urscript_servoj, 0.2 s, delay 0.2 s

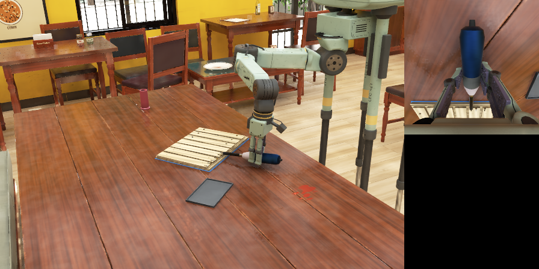R joints 20 97 -94 97 -88 89 -48, 707 230 36, 6 -8 -100, 82 57 1, 37. Torso joints 608. Base. Camera 1398 1373 690, -36 -85 -39, -91 41 -5
servoj([0.3578, 1.6859, -1.6340, 1.6988, -1.5396, 1.5585, -0.8410])
rq_move(177)
set_torso([0.608])
set_base([0.000, 0.000, 0.0000])

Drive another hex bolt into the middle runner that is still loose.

servoj([0.3604, 1.6856, -1.6357, 1.6999, -1.5430, 1.5579, -0.8437])
rq_move(213)
